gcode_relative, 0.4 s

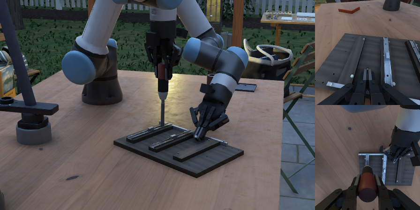R 358 134 959, 1 2 -100, 87 -50 0, 31. L 481 83 797, -27 -72 -64, -94 35 0, 2. Camera 687 -1263 1324, -23 92 -31, 97 24 0

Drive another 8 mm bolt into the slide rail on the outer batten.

T1 G91 G1 X0.0 Y0.0 Z0.0 A0.0 B0.0 C0.0 S10.0
T2 G91 G1 X0.0 Y0.0 Z0.0 A0.0 B0.0 C0.0 S0.0
